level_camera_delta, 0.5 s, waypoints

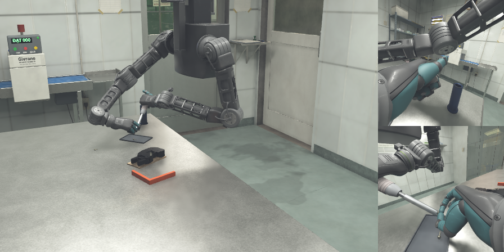R -280 646 1964, 49 71 51, 84 -23 -49, 0, tips 20 40 106, 21 53 108, 6 45 63, -10 43 56. L -235 557 2166, -9 61 79, 93 34 -15, 0, tips 67 -94 79, 21 -34 71, 5 -31 62, -12 -29 58. Base. Camera 700, 0 30 95, 100 1 0

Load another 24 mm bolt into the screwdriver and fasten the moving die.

R500500500t502510494i500490494m500500500r500500500 L499502498500500500500t498498500i501498496m500497495r500497497
